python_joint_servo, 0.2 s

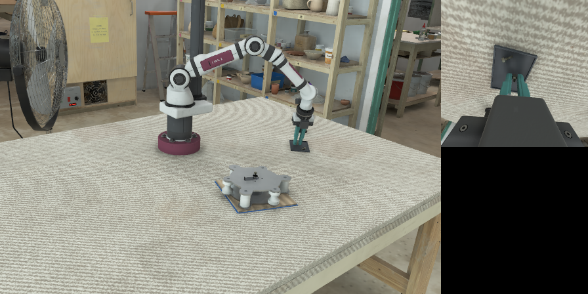R joints -50 58 75 7 59 55, 256 426 784, -24 18 -95, -58 -81 -1, 11. Camera 1332 -920 1419, -70 60 -37, 63 77 6
arm.servo_j([-0.881, 1.011, 1.307, 0.122, 1.033, 0.958])
arm.gripper.move(0.011)

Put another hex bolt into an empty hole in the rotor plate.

arm.servo_j([-0.871, 0.976, 1.304, 0.062, 1.069, 1.007])
arm.gripper.move(0.007)
